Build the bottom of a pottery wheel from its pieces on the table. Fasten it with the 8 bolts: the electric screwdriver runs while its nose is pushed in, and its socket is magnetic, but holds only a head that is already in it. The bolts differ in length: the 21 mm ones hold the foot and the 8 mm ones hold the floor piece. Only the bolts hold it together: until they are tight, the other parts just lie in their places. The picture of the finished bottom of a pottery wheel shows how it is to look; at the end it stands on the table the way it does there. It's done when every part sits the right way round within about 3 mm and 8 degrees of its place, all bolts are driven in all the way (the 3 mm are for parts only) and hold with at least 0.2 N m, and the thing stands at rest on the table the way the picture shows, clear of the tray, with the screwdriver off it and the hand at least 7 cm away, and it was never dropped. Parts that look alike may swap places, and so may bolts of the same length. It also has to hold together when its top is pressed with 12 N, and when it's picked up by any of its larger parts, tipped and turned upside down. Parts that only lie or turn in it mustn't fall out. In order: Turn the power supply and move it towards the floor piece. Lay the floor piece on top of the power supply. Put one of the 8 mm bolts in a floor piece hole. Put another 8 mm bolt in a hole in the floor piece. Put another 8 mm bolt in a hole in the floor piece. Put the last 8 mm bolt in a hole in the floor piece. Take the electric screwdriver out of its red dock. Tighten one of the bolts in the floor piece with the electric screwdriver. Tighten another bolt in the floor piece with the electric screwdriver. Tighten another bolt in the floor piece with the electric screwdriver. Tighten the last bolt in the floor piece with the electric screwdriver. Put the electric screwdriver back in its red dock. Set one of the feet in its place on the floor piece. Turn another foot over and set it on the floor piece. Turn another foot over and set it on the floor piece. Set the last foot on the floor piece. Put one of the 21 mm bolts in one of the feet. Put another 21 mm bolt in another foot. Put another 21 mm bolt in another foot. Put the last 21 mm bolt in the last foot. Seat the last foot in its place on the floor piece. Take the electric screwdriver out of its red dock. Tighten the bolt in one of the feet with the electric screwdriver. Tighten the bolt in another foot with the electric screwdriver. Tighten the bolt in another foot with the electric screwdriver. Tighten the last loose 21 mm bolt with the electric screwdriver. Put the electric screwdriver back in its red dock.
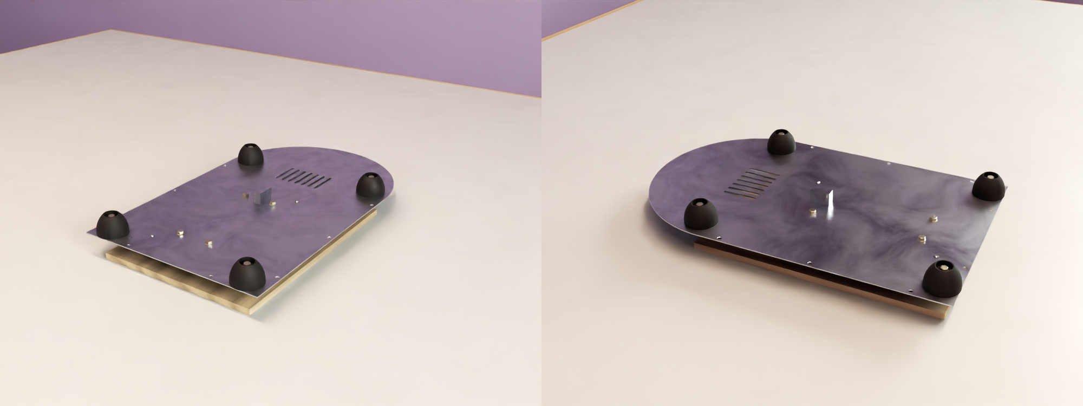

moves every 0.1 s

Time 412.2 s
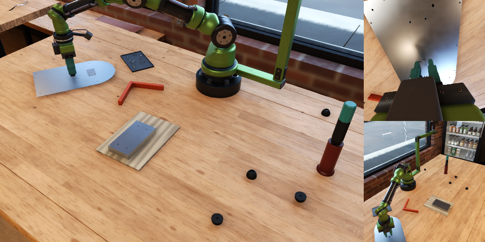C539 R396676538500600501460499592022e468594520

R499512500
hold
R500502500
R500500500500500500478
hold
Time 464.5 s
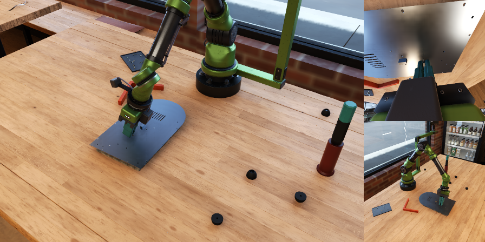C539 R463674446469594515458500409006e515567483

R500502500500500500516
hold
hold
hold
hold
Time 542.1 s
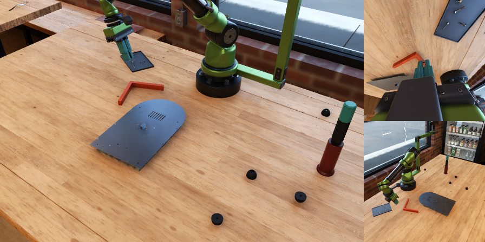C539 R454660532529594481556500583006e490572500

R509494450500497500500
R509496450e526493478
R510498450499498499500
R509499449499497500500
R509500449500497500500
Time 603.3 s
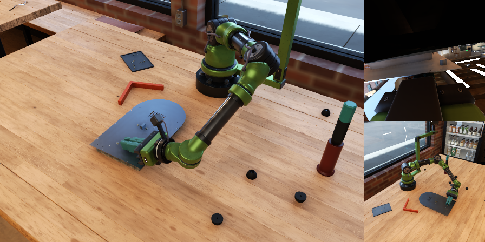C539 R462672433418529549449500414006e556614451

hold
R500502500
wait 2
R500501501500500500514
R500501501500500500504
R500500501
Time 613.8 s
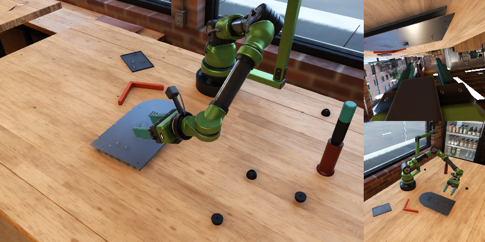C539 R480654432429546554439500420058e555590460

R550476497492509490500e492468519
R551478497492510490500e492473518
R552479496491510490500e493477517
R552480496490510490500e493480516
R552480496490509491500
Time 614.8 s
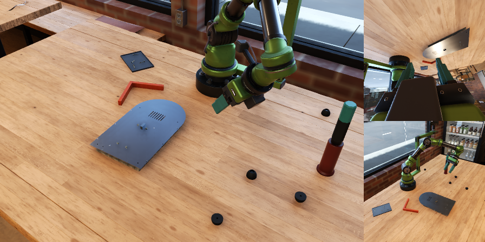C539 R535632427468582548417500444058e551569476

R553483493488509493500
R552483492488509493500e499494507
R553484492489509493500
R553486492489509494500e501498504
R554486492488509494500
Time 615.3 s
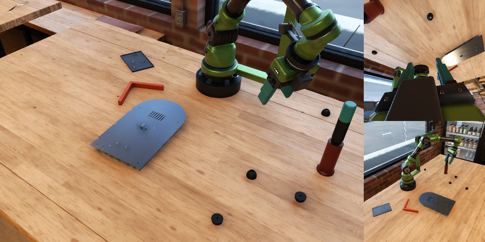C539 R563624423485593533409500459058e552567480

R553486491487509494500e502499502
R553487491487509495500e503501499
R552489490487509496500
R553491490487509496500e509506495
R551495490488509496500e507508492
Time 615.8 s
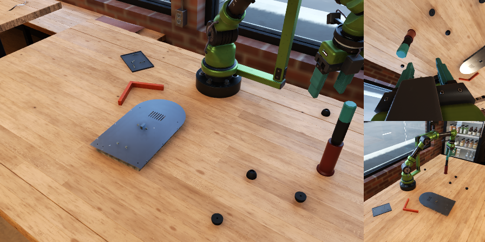C539 R592617418496599512403499474058e555568479

R544499491489508497500e507509491
R530507494492505498500
R515513496
R505511498498501500500
R501505500
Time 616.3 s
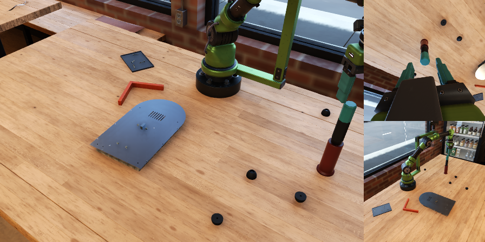C539 R605620416500600500401500483058e558571477

hold
hold
hold
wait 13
R500501500500498500500
R500502500500494500500
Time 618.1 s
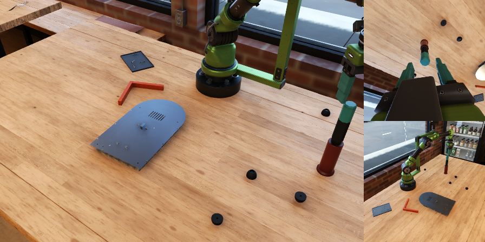C539 R605620416500600500402500483058e558570477

R499505501500489500500
R499508502500484500500
R499512502500482500488
R499521501500485500500
R500530500500490500500
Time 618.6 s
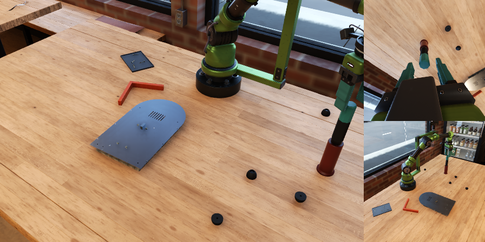C539 R605626417500600500410500457058e556570477

R500535500
R501534500
R500527500
R500518499
R500510500
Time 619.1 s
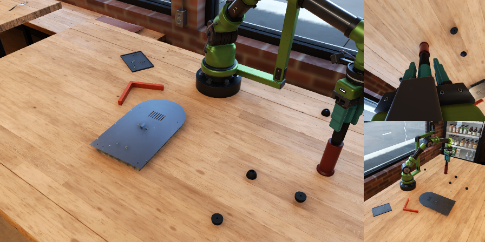C539 R605642416500600500411500454046e555572475

R500505500
R499503500
R499503500
hold
R500501500500500500460
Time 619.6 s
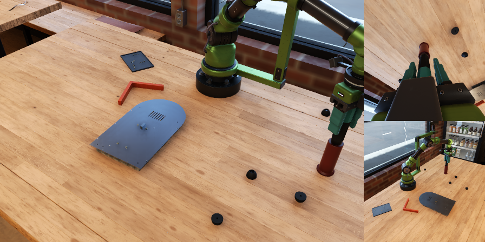C539 R605644416500600500411500454046e554572474

R500500500500500500460
R500500500501500500460
hold
hold
R500500500500500500465
hold
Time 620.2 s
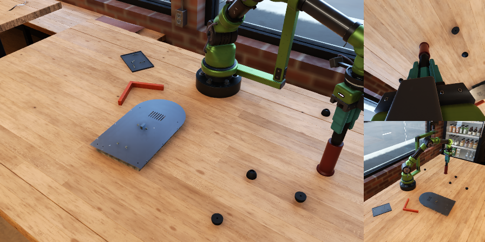C539 R605644416500600501411500454028e555572474

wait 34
R500498500
R500488500
R500475500
R501462500
R500453500
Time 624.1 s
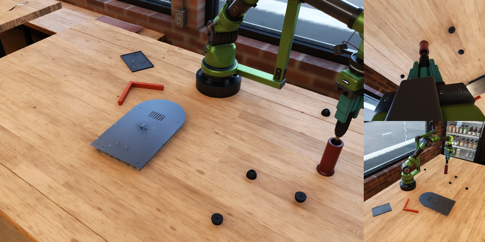C539 R605632416500600501411500454028e555571476

R499448501
R493451503
R477465507
R461479511
R452489513
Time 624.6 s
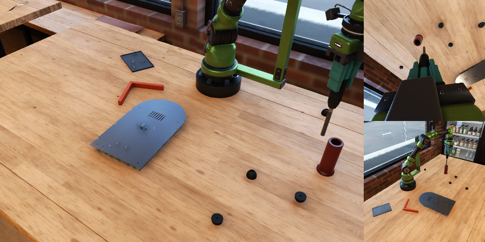C539 R593614420500600500411500454028e551565482

R451492515
R450495515
R450497514
R450499514
R450500514
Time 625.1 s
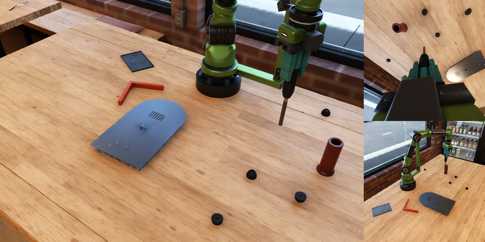C539 R569612427500600500411500454028e540555499

R450502514
R450503514
R450503513
R450503513
R450504513
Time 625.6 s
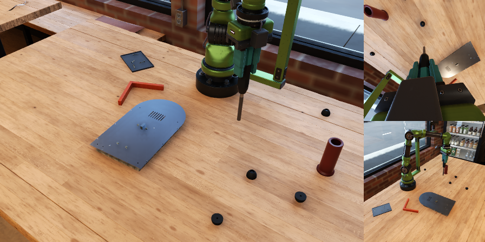C539 R540614435500600500411500454028e536552511

R450505514
R450506514
R450507514
R450508514
R451509515
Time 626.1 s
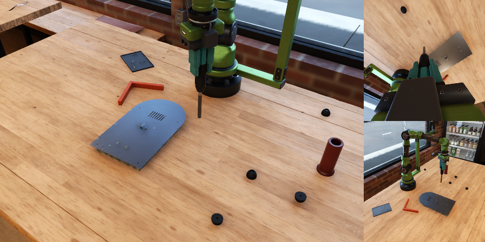C539 R513618442500600500411500454028e535551516

R451510514
R452512513
R452514513
R453516513
R455516513
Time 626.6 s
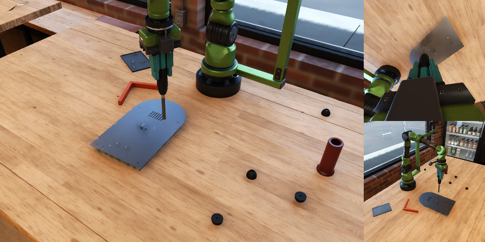C539 R488626450500600501411500454028e530552514

R460515511
R469516508
R479516505
R490512503
R497508501499500500500
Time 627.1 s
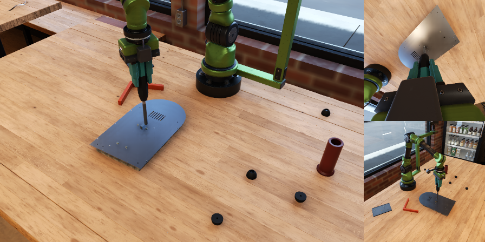C539 R476633453500600501411500454028e525553509

R500505500
R500503501
R500503501
R500503500
hold
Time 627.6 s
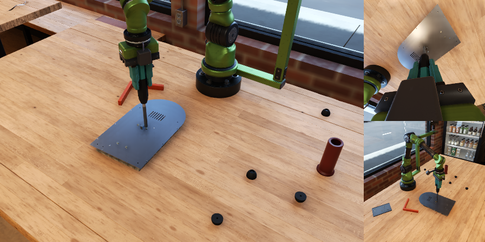C539 R476636453500600500411500454028e524554509

hold
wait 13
R500500501
R500501501
R499502501
R500502500
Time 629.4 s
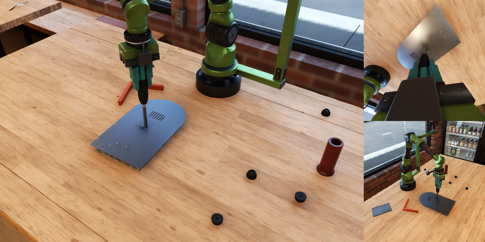C539 R476637453500600500411500454028e524554509

R500502500
R500502500
R500503500
R500505501
R500507501
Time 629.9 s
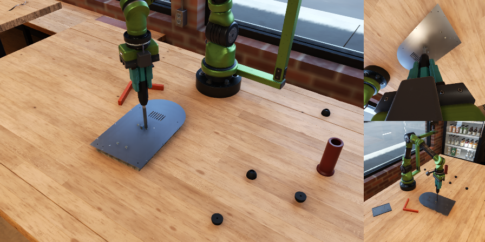C539 R476638453500600500411500454028e524554509

R500507500
R500507500
hold
hold
R500504501
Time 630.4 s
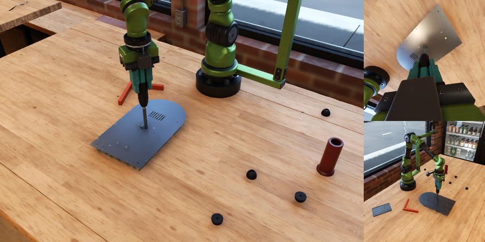C539 R476639453500600500411500454028e524554508

hold
hold
hold
R500505501
hold
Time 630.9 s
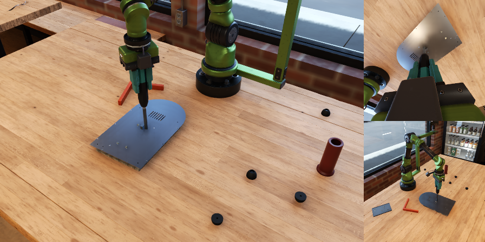C539 R476639453500600499411500454028e524554508

hold
hold
hold
R500505500
hold
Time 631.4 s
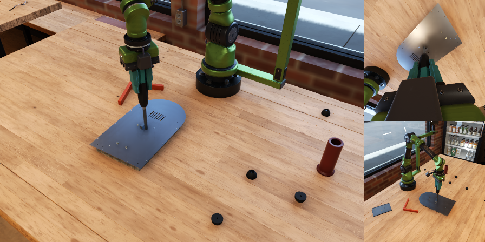C539 R476639453500600499411500454028e523554508

hold
hold
hold
R500505501
hold
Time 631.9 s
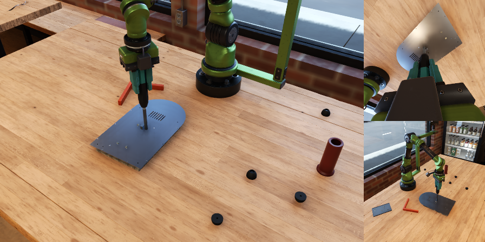C539 R476639453500600500411500454028e523554508

hold
hold
hold
hold
hold
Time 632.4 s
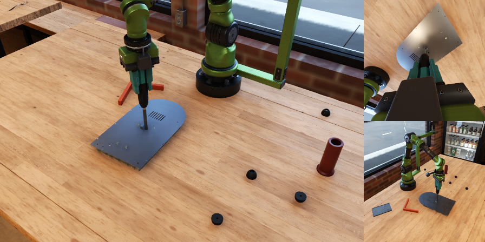C539 R476639453500600499411500454028e523554508

hold
hold
hold
hold
hold
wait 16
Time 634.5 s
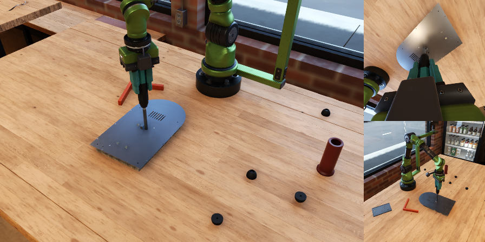C539 R476639453500600499411500454028e523554508

hold
hold
hold
hold
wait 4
R500501501
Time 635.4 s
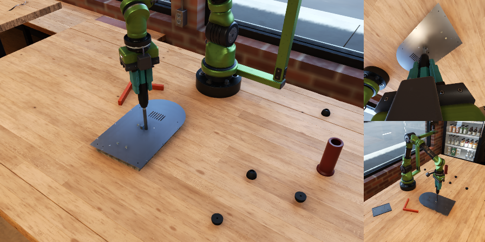C539 R476639453500600499411500454028e523554508

R501492500
R498484502
R491479506
R484481510
R484494509
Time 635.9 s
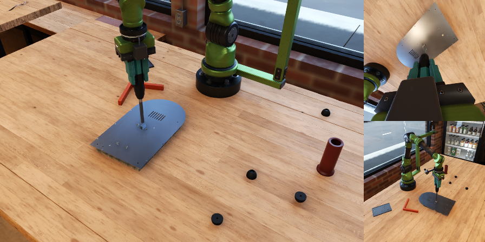C539 R473633455500600500411500454028e524553510

R488505507
R494507504
R498505502
R500503500
R500503499
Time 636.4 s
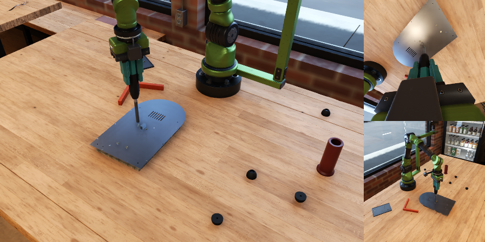C539 R469635458500600500411500454028e523554509

R500502499
R500502500
hold
hold
hold
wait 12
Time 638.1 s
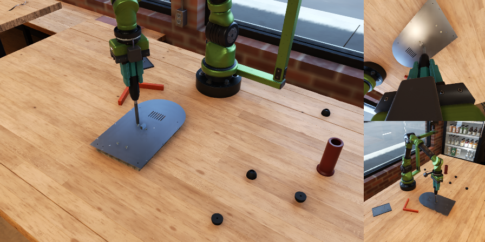C539 R469636457500600500411500454028e522554509

R500501500
R499502501
R499502501
R500502500
R500502500
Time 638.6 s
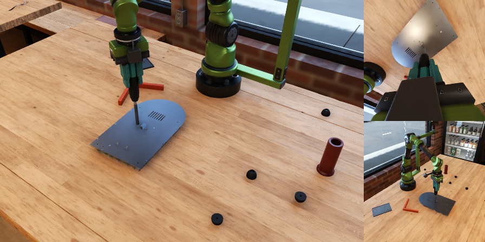C539 R469637458500600500411500454028e522554509

R500503500
R500504501
R500506500
R500507500
R500507500
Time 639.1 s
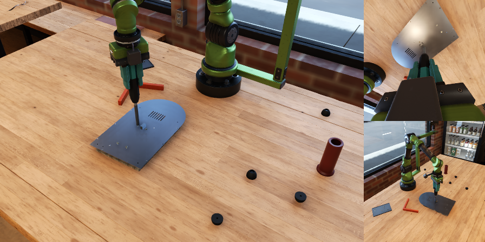C539 R469638457500600500411500454027e522554508

R500506501
hold
hold
R501505500
hold
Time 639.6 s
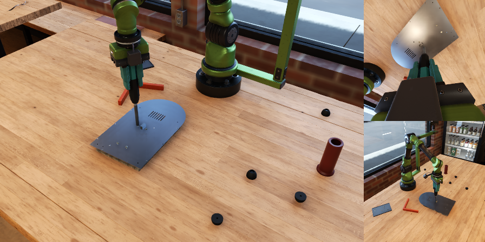C539 R469639457500600499411500454028e522554508

hold
hold
hold
hold
hold
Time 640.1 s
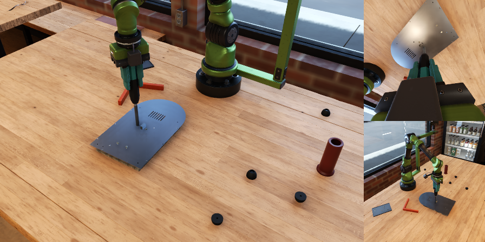C539 R469639457500600500411500454028e522554508

hold
R500505501
hold
hold
hold
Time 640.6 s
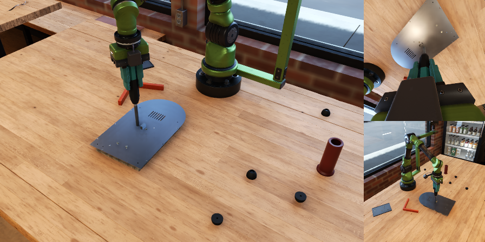C539 R469639457500600499411500454028e521554508

hold
hold
R501505500
hold
hold
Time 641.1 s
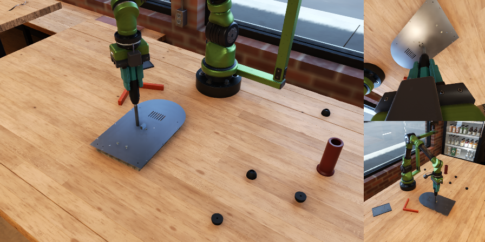C539 R469639457500600500411500454028e521554508

hold
hold
hold
hold
hold
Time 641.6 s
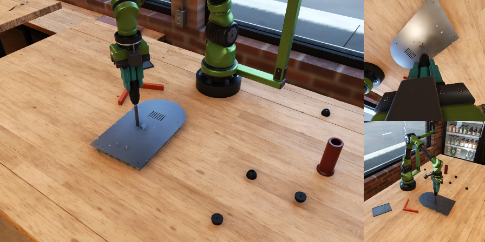C539 R469639457500600500412500453028e521554508

hold
hold
hold
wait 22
R500502501
R500493501
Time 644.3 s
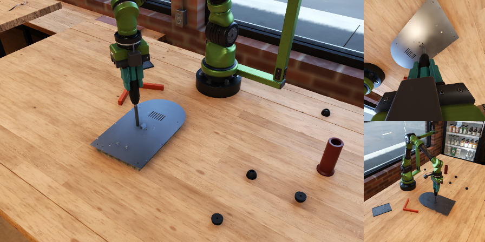C539 R469639457500600500411500454028e522554508

R500483498
R497480483
R493482466
R490488455
R490493453
